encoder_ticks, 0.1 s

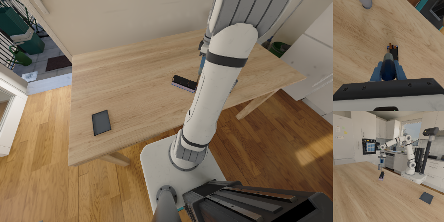R joints 35 14 104 0 62 104, 452 -274 966, 0 0 -100, -66 75 0, 29. Torso joints 380. Base. Camera -13 126 1396, 48 -18 -86, -35 -94 0
2447,2209,3228,2051,2756,3230,29,380,0,0,2048

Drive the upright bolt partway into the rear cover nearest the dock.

2447,2208,3228,2051,2757,3230,0,380,0,0,2048
